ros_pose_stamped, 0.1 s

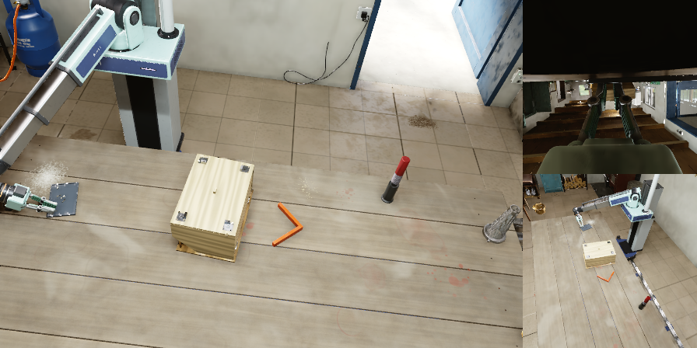R 699 -88 21, -9 87 -48, -99 -10 0, 12. Base. Camera 1567 637 1339, -66 -1 -75, -10 99 8
pose: {position: {x: 0.6990, y: -0.0877, z: 0.0209}, orientation: {x: -0.638, y: 0.576, z: 0.381, w: 0.342}}
gripper: {position: 0.0116}
base: {forward: 0.0000, left: 0.0000, turn_left: 0.000}

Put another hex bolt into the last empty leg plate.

pose: {position: {x: 0.7008, y: -0.0887, z: 0.0204}, orientation: {x: -0.640, y: 0.573, z: 0.382, w: 0.340}}
